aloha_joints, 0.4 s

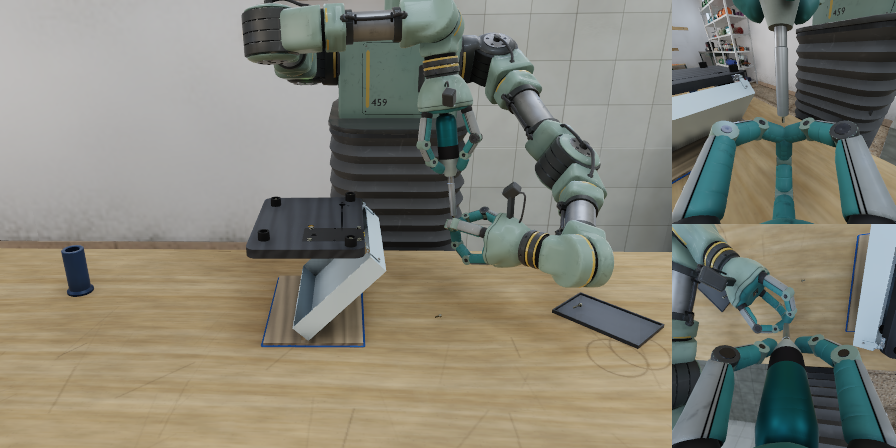R joints 103 9 -87 102 -119 102 5, 450 72 246, 15 14 -98, -52 -83 -20, 23, tips 0 -17 146, 19 12 146, -16 9 146. L joints 61 18 -66 39 -103 154 128, 461 78 129, -70 -71 -5, -65 60 47, 0, tips 0 7 131, 6 -3 131, -6 -3 131. Torso joints 316. Base. Camera 1416 -90 515, -93 -4 -37, -4 100 -1
[1.070, 0.313, -1.150, 0.677, -1.798, 2.683, 2.230, 0.00, 0.000, 0.007, 0.131, 0.006, -0.003, 0.131, -0.006, -0.003, 0.131, 1.789, 0.150, -1.514, 1.781, -2.069, 1.784, 0.084, 0.16, 0.000, -0.017, 0.146, 0.019, 0.012, 0.146, -0.016, 0.009, 0.146, 0.316, 0.000, 0.000, 0.000]

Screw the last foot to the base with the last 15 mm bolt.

[1.026, 0.374, -1.068, 0.828, -1.795, 2.562, 2.288, 0.00, 0.000, 0.003, 0.129, 0.001, -0.001, 0.128, 0.000, 0.000, 0.127, 1.827, 0.192, -1.513, 1.724, -2.033, 1.826, 0.065, 0.06, 0.001, 0.009, 0.130, -0.013, -0.009, 0.122, 0.015, -0.008, 0.123, 0.316, 0.000, 0.000, 0.000]
